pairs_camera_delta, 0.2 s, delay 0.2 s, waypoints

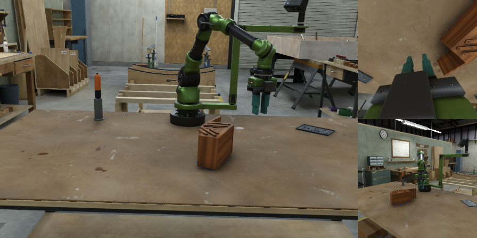R 297 -32 1333, -3 96 27, -92 7 -38, 26. Camera 473, 3 -96 -26

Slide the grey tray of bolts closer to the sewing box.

position x=+60 y=-14 z=+58 rotation rx=+1.4 ry=-34.8 rz=-9.2
